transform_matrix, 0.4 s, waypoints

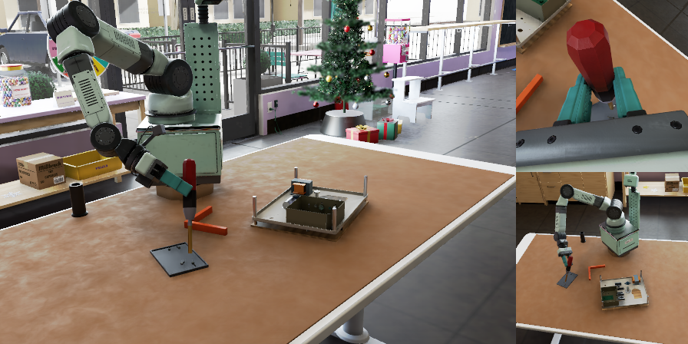R 478 53 167, 21 83 -52, 92 1 40, 31. Camera 1654 178 572, -95 4 -30, 5 100 -2
matrix: -0.334 0.918 0.214 0.478 0.563 0.012 0.827 0.053 0.756 0.396 -0.521 0.167; gripper: 0.031

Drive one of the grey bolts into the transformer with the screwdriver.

matrix: -0.710 0.691 0.135 0.427 0.427 0.271 0.862 0.027 0.559 0.670 -0.488 0.141; gripper: 0.000
